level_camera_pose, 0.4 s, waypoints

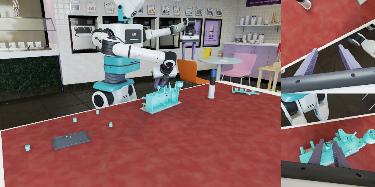R 107 320 1181, -15 71 69, 98 0 21, 28. L 359 203 1545, 0 100 0, -97 0 -25, 66. Base. Camera 462, 0 30 95, 100 1 0
R527580545485571569598500521028 L590551636500600500403500475066 B500500500

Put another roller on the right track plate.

R527580545485571569598500521031
